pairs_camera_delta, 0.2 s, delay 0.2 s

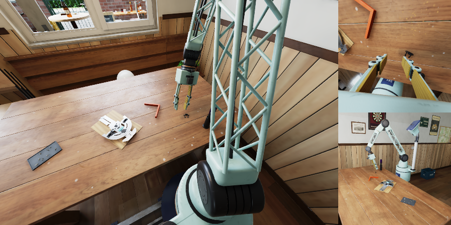R 83 -45 791, -13 88 45, 94 -3 33, 59. Base. Head -25 49. Camera 1438, 0 -65 -76

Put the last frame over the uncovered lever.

position x=+43 y=+30 z=+31 rotation rx=+9.6 ry=+18.6 rz=+3.7 grip=+9 | base forward=+0 left=+0 turn_left=+0.0
